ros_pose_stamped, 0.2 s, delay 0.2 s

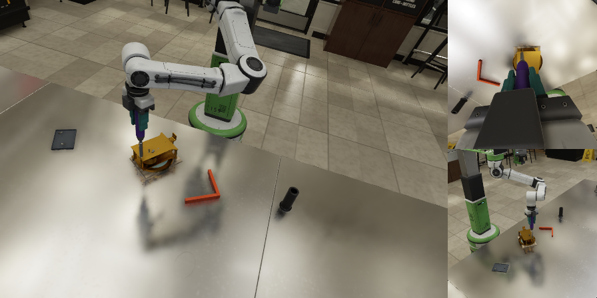R 785 -98 241, 0 0 -100, -40 -92 0, 30. Base. Camera 1426 272 846, -73 -9 -68, -28 95 17
pose: {position: {x: 0.7852, y: -0.0977, z: 0.2412}, orientation: {x: 0.979, y: -0.204, z: 0.000, w: 0.001}}
gripper: {position: 0.0296}
base: {forward: 0.0000, left: 0.0000, turn_left: 0.000}

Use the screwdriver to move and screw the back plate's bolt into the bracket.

pose: {position: {x: 0.7898, y: -0.0988, z: 0.2559}, orientation: {x: 0.979, y: -0.204, z: 0.000, w: 0.001}}
gripper: {position: 0.0009}
base: {forward: 0.0002, left: -0.0002, turn_left: 0.000}
